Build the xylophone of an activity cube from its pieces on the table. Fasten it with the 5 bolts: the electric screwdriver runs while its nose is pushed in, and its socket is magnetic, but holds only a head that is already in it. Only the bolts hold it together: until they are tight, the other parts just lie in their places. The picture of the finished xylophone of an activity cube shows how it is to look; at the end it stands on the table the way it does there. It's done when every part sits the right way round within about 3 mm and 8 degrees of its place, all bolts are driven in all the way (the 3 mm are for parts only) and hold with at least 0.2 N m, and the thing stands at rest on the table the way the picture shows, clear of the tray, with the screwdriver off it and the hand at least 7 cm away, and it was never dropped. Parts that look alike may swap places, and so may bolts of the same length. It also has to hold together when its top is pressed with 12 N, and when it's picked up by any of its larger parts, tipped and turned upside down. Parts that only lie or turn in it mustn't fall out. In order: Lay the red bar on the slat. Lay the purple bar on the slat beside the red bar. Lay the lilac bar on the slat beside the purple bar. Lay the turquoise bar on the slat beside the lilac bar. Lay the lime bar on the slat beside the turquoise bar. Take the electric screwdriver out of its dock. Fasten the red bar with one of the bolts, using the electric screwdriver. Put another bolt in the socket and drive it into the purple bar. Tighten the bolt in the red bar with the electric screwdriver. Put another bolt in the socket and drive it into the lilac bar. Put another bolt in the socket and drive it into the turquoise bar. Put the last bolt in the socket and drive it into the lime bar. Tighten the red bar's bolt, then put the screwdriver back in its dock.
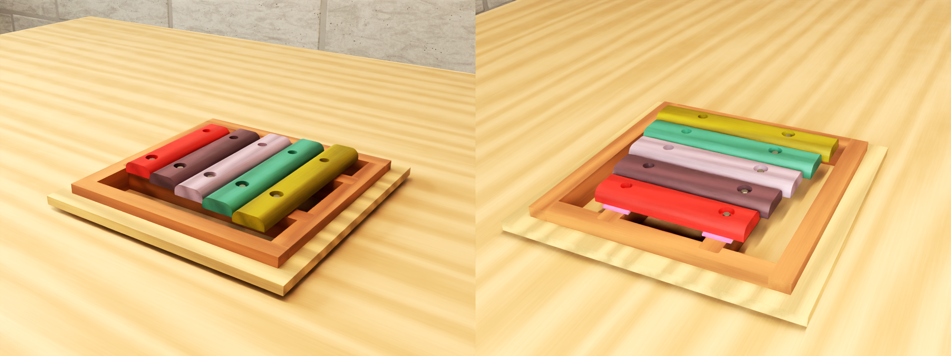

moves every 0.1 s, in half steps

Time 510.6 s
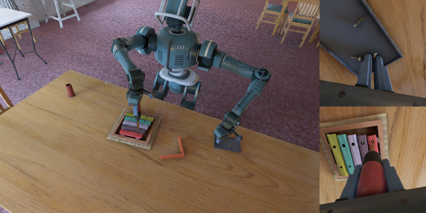C542 R477683444500600501480500402035e452631514 L595739439495599511412501452006e645656485

L500502500482500491500
L500502500494500496500
hold
hold
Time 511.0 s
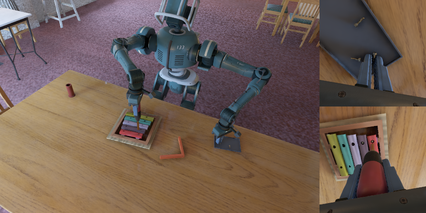C542 R477683444500600501480500402035e452631514 L596739439500600503412501452006e645655486

L500502500500502500497
hold
hold
hold
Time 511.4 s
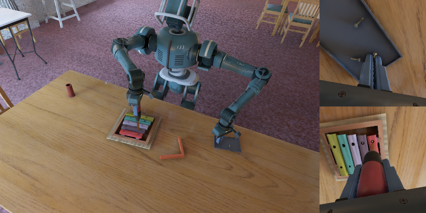C542 R477683444500600500480500402035e452631514 L596739439500600503412501453002e645655486

hold
L500502500501500502497
hold
hold
